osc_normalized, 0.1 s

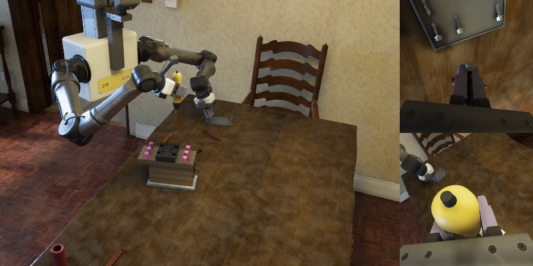R 577 -97 405, 16 87 -47, 98 -18 0, 35. L 414 318 80, 30 17 -94, 93 18 33, 5. Base. Camera 1512 -1136 1046, -54 67 -51, 77 64 4

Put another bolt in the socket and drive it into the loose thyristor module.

[0.000, 0.000, 0.000, 0.000, 0.000, 0.000, 0.58, 0.029, -0.086, 0.029, 0.065, -0.060, -0.103, 1.00, 0.000, 0.000, 0.000]
